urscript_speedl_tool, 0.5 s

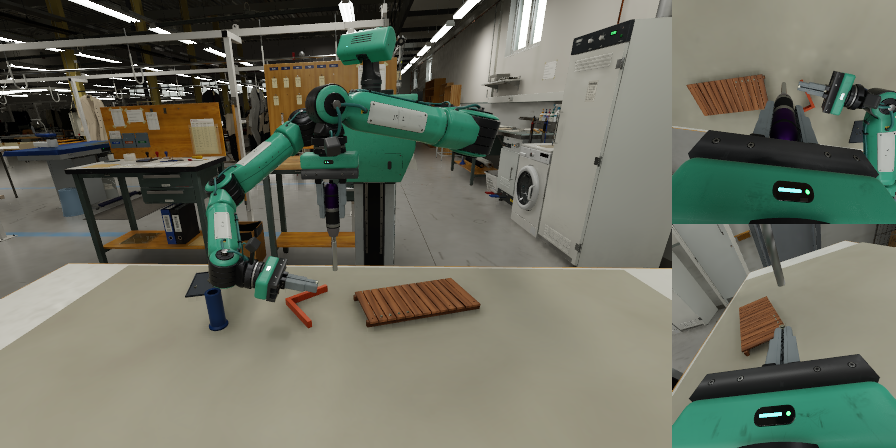R -69 388 668, 97 22 -6, -9 10 -99, 2. L -15 202 649, 0 100 0, -99 0 10, 29. Base. Camera 515, -1 33 94, 100 4 0

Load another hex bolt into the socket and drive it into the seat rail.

speedl(in_tool([0.020, 0.013, 0.078, -0.05, 0.10, -0.14]), a=5) # right
rq_move(248) # right
speedl(in_tool([0.000, 0.000, 0.000, 0.00, 0.00, 0.00]), a=5) # left
rq_move(254) # left
set_base([0.000, 0.000, 0.000])
